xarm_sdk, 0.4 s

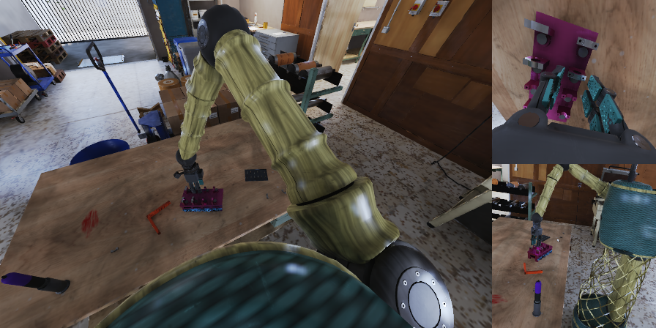R 702 -38 876, 0 0 -100, 90 -44 0, 44. Base. Head -27 47. Camera 121 -37 1610, 61 -31 -73, -45 -89 0
arm.set_servo_cartesian([702.4, -38.3, 876.0, 179.9, 0.0, 64.1])
arm.set_gripper_position(334)
base.move(0.0, 0.0, 0.0)
head.move(-27.0, 46.9)

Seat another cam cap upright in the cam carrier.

arm.set_servo_cartesian([702.1, -39.3, 880.8, 179.9, 0.1, 64.1])
arm.set_gripper_position(336)
